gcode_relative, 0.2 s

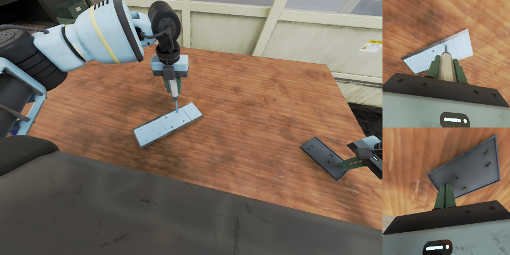R 439 -488 787, 0 0 -100, 89 46 0, 2. L 555 165 907, 0 -1 -100, 16 -99 1, 30. Base. Camera 197 15 1247, 51 12 -85, 22 -97 0

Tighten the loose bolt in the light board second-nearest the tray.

T1 G91 G1 X0.0 Y0.0 Z0.0 A0.0 B0.0 C0.0 S0.0
T2 G91 G1 X0.1 Y0.0 Z-1.0 A0.0 B0.0 C0.0 S14.5
